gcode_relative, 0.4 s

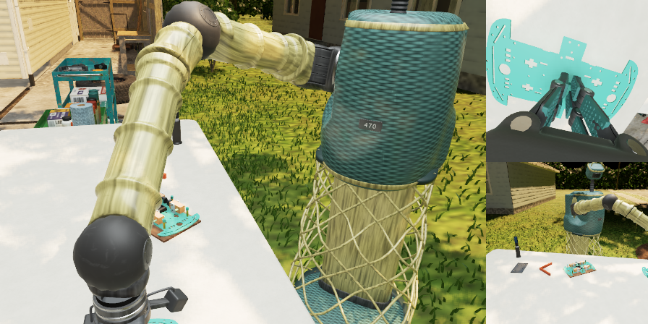R 964 -150 93, 0 1 -100, 74 67 0, 7. Base. Camera 1208 146 599, -81 -43 -40, -48 88 3

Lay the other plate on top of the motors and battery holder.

G91 G1 X1.1 Y2.3 Z51.1 A0.0 B0.0 C0.0 S0.0
